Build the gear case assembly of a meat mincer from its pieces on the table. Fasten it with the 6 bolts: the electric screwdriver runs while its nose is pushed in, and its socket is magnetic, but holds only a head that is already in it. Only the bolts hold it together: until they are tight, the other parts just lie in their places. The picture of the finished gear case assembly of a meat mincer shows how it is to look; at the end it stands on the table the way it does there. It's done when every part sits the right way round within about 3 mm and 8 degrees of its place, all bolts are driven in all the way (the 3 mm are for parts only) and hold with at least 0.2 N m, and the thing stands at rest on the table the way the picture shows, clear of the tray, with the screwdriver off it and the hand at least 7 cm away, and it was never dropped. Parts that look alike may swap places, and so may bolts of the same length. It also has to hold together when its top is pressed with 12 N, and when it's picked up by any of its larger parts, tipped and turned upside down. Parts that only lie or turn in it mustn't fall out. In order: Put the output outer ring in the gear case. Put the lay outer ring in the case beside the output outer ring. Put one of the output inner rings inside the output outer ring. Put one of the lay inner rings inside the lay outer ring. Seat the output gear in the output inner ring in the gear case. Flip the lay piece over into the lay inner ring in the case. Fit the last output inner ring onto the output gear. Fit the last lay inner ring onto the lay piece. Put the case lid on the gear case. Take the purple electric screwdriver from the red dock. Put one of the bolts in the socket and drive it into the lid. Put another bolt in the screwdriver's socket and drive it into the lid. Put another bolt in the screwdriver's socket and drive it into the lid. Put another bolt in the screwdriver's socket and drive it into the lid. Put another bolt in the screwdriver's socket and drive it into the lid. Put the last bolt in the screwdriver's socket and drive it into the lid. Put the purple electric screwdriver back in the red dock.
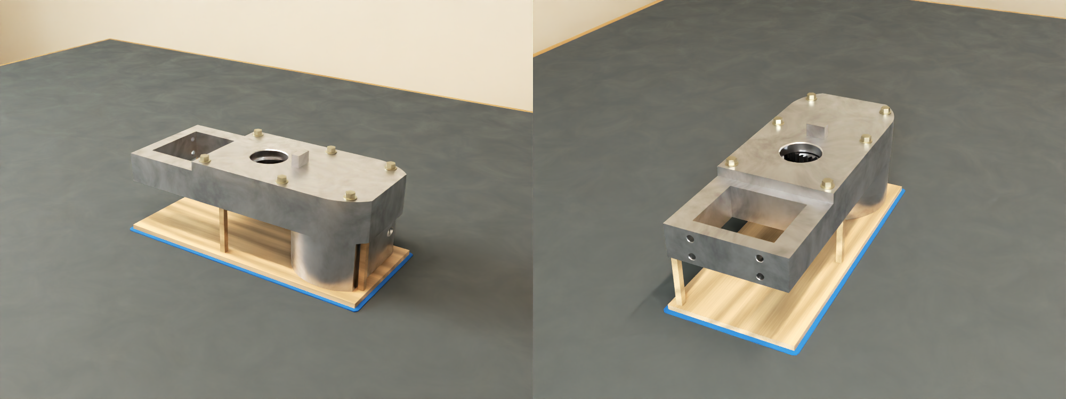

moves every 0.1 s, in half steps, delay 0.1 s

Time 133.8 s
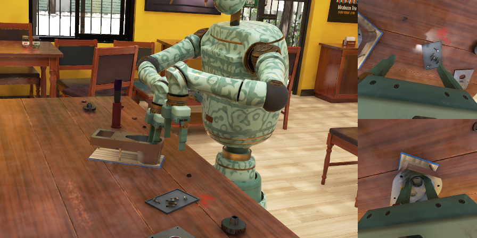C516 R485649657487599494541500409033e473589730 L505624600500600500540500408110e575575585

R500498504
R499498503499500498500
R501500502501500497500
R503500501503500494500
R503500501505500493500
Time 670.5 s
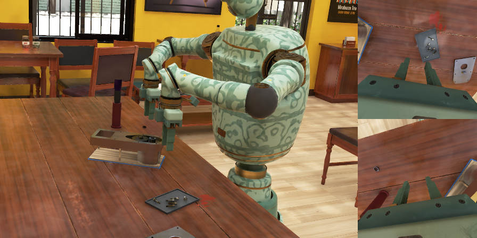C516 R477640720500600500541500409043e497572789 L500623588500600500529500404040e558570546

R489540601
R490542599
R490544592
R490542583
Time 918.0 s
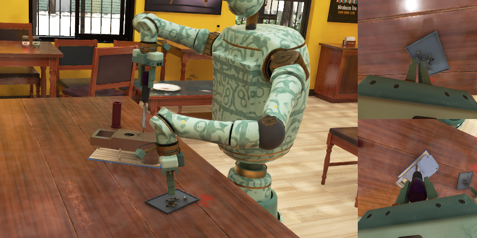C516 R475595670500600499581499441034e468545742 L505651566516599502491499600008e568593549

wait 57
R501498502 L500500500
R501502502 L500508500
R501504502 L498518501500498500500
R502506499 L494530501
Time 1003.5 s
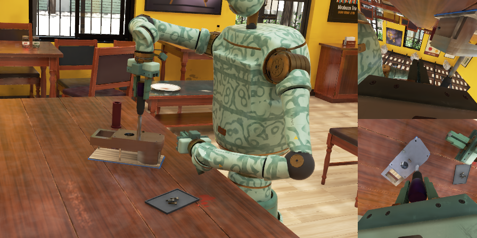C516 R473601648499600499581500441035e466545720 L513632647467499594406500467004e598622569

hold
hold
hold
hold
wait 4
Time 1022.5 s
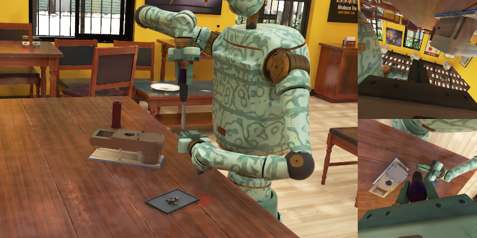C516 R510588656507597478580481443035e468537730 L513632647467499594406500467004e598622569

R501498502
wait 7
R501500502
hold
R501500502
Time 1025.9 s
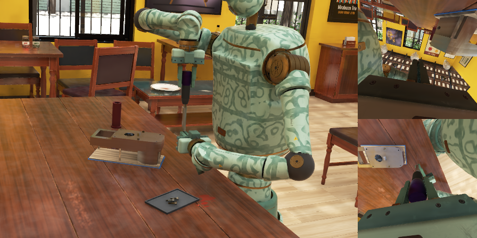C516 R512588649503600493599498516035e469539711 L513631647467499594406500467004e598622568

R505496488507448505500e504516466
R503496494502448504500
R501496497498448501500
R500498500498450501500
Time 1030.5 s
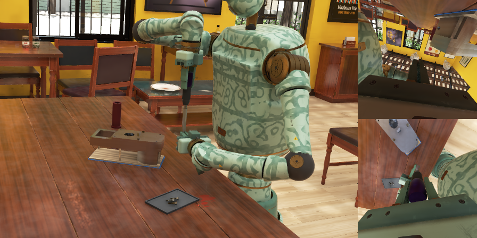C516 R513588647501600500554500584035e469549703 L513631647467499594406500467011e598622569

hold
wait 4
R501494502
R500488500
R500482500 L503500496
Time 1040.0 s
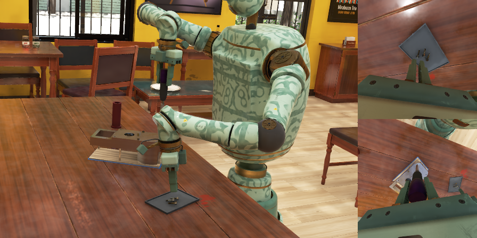C516 R492591666500600499581500441035e470534736 L507651571516599500507499600008e568595551

R500510500
R500508500
hold
R501502502
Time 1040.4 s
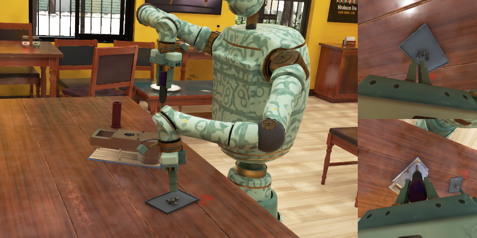C516 R492594666500600499581500441035e469535735 L507651571516599500507499600008e568595551

hold
R503502501
hold
R500500500
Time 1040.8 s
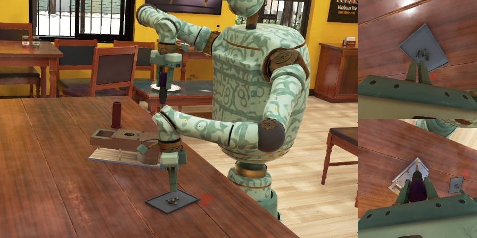C516 R492594666500600499581500441035e469536735 L507651571516599500507499600008e568595551

hold
hold
hold
R503498501
hold
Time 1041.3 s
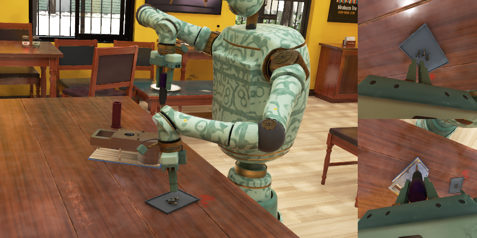C516 R492595666500600499581500441035e469536735 L507651571516599500507499600008e568595551

hold
hold
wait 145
L498506501
R500502500 L496518500500502500500
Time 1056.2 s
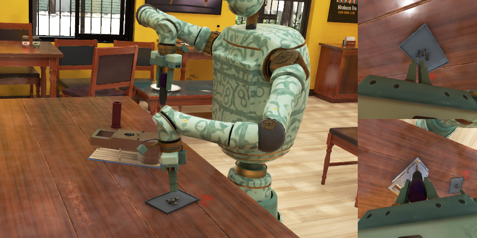C516 R492595666500600499581500441035e469536735 L507651571516599500507499600008e568595551

R500506500 L492530498
R501510502 L490536499498504501500
R503510501 L493536499
R503508501 L498528501
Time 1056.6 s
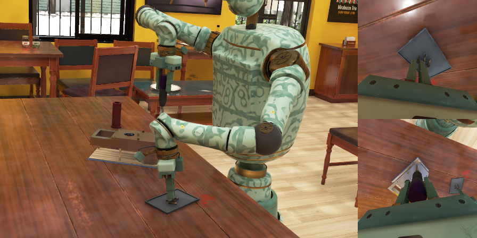C516 R492597666500600499581500441035e468537735 L505657570517599499509500600008e567599553

R502506499 L503516501
R500504500 L504510500
R501504502 L501504502501500502500
R501504502 L501502506
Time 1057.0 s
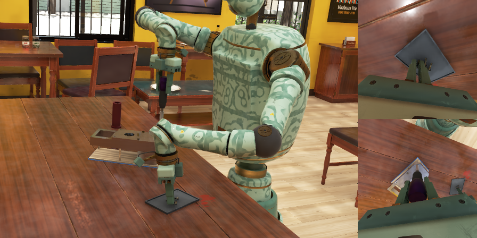C516 R492598666500600499581500441035e468538735 L506661570516599499510500600008e567601554

L502500508
L501500506
R500504500 L501498502
L501498497
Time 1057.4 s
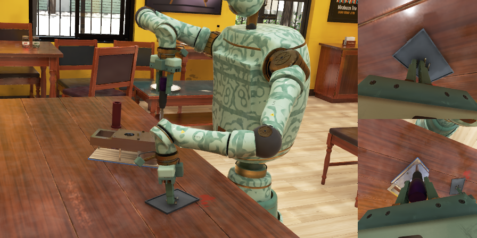C516 R492598666500600499581500441035e468538735 L506661572516599499510499600008e567601555

L502500495
L503502496
L504504498
R501504502 L502506499
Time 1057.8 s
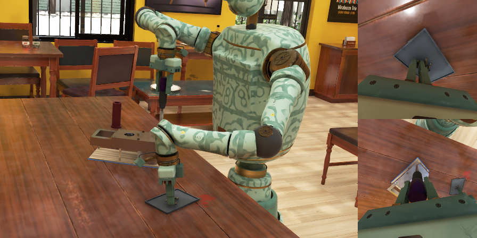C516 R492599666500600499581500441035e468538735 L506662571516599499510499600008e568601554

L500506500
R500506500
L501502502500500500492
hold
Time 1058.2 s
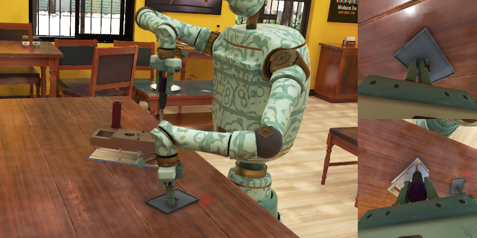C516 R492599666500600499581500441035e468538735 L506662571516599499510500600008e568602555

hold
hold
hold
hold
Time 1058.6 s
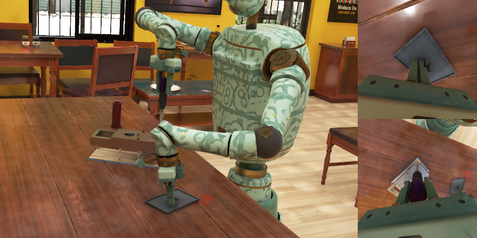C516 R492599666500600499581500441035e468538735 L506662571516599499510500600004e568602555

hold
R501506502
L500498500
L500492500
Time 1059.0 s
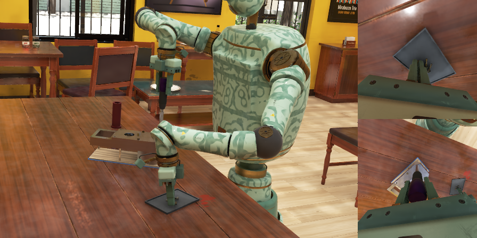C516 R492599666500600499581500441035e468539735 L506662571516599499510500600004e568602555

L500482500
R500506500 L500472504501496502500
L500464513505490502500
L502458524512480505500
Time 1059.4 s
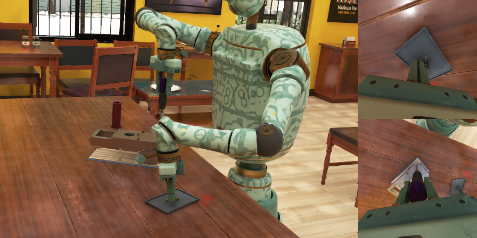C516 R492599666500600499581500441035e468539735 L506658572515599500508499600004e568600553

L502458538520470507500
L504462550525460509500
R503506501 L504466557531454506500
L504470562534452504500
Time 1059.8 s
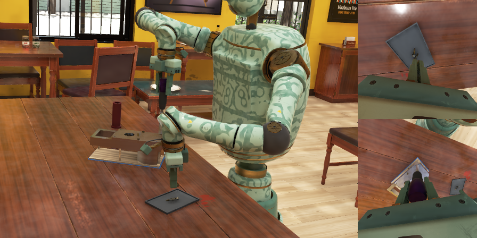C516 R492600666500600499581500441035e468539735 L507650580507598517484484598004e572597550

L503470564535452502500
L506472565536454499500
R501506502 L506472565537456496500
L506474565538456495500
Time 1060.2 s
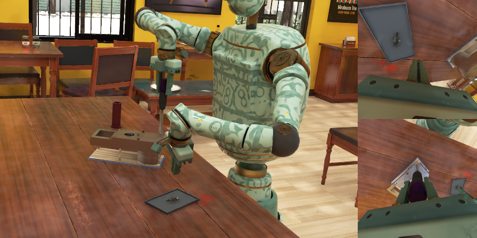C516 R492600666500600499581500442035e468539734 L508644593497591542453462580004e578597549

L506474565541456491500
R500506500 L506474565542458489500
L505474563542462486500e528522510
L505476563543464483500
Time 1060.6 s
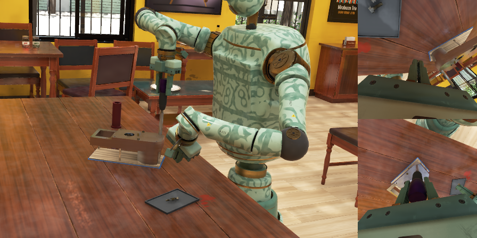C516 R492600666500600499581500441035e468539734 L508638606486576563430447548004e584600549

R501506502 L506480565544466481500
L507480567544468481500
L507482567546470480500
L506484565547474477500
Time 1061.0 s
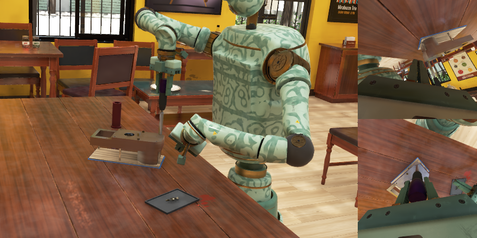C516 R492600666500600499581500441035e468539734 L510634620477555580415449511004e590605552

R500506500 L507486562547476474500
L507488562547480474500
R501506502 L508490561549484473500
R501506502 L510494561548486472500
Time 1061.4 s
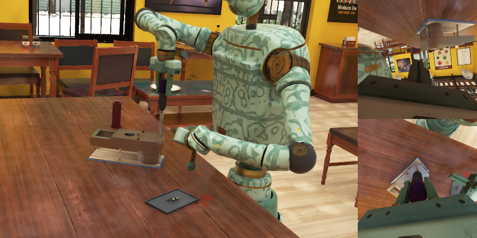C516 R492600666500600499581500441035e468539734 L511631633471530591407467482004e594612558

L508498557545488473500
L507500551541492475500
R501506502 L507502537533496482500
L504500525523498488500
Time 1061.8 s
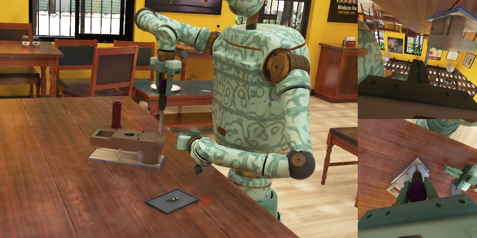C516 R492600666500600499581500442035e468539734 L512631644468506594405493468004e597621567

L502500512512500493500
R500506500 L501500506
hold
hold
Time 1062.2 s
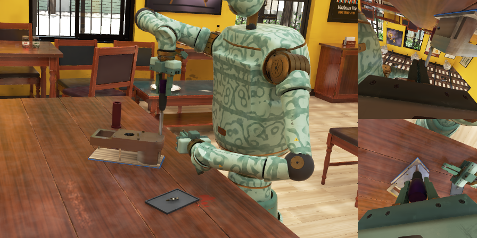C516 R492601666500600499581500441035e468539734 L513632647467499595405500467004e598624571

hold
hold
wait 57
R501504502
R501502502
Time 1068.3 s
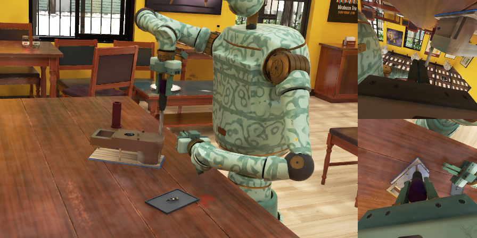C516 R492601666500600499581500441035e468539734 L513632647468500595405499468004e598624571

R501496502
R501490502
R500482500
R502468499
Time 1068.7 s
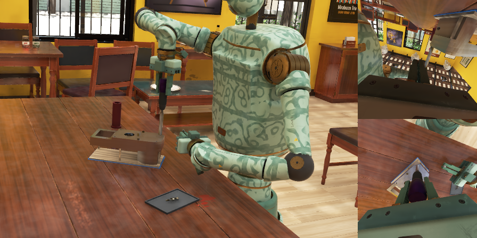C516 R492599666500600499581500441035e468539735 L513632647468500595405500468004e598624571

R505460497
R510456490
R520452478
R532450462
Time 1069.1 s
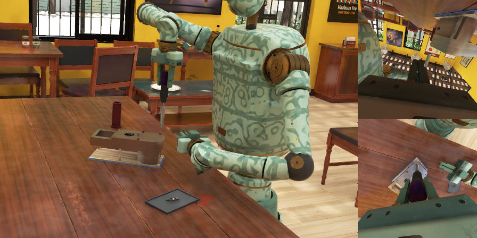C516 R493591665500600499581500441035e469534734 L513632647468500595405499468004e598624571

R544452447
R556458436
R559468432
R553480439
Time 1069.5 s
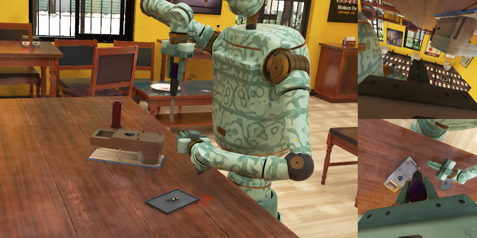C516 R503582653500600500581500442035e473524722 L513632647468500595405499468004e598624571

R541490453497502499500e515492444
R527496470
R514500483
hold
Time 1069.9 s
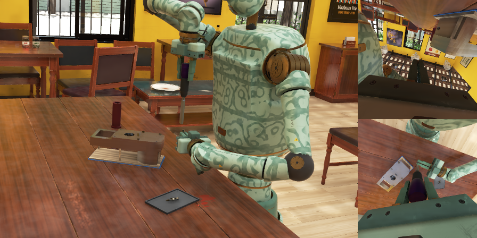C516 R511581644500600499581500441035e477521709 L513632647468500595405500468004e598624571

hold
hold
hold
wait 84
R501502511496500500500
